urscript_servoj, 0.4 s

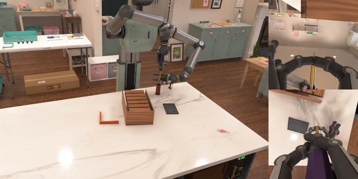R joints 125 5 -104 107 -69 28 11, 427 51 1096, 4 1 -100, -100 -5 -4, 23, tips 0 -11 144, 23 -8 141, 0 30 146, -23 -8 141. L joints 58 59 -107 106 12 42 -39, 415 49 948, 1 -100 0, 100 1 0, 0, tips 0 8 128, 23 -78 145, 0 -5 130, -23 -78 145. Torso joints 759. Base. Camera 1864 -816 1729, -81 36 -46, 38 92 5
servoj([2.1801, 0.0841, -1.8107, 1.8628, -1.2066, 0.4872, 0.1857]) # right
rq_move(208) # right
set_thumb([0.000, -0.011, 0.144]) # right
set_index([0.023, -0.008, 0.141]) # right
set_middle([0.000, 0.030, 0.146]) # right
set_ring([-0.023, -0.008, 0.141]) # right
servoj([1.0094, 1.0277, -1.8641, 1.8584, 0.2128, 0.7405, -0.6738]) # left
rq_move(255) # left
set_thumb([0.000, 0.008, 0.128]) # left
set_index([0.023, -0.078, 0.145]) # left
set_middle([0.000, -0.005, 0.130]) # left
set_ring([-0.023, -0.078, 0.145]) # left
set_torso([0.759])
set_base([0.000, 0.000, 0.0000])

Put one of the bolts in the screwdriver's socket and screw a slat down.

servoj([2.1816, 0.0845, -1.8096, 1.8620, -1.2076, 0.4898, 0.1848]) # right
rq_move(238) # right
set_thumb([0.000, 0.013, 0.131]) # right
set_index([0.023, -0.009, 0.141]) # right
set_middle([0.000, -0.004, 0.132]) # right
set_ring([-0.023, -0.009, 0.141]) # right
servoj([0.9952, 1.0221, -1.8532, 1.8469, 0.2318, 0.7709, -0.6676]) # left
set_thumb([0.000, 0.004, 0.126]) # left
set_index([0.023, -0.079, 0.145]) # left
set_middle([0.000, 0.002, 0.125]) # left
set_base([0.000, 0.000, -0.0004])
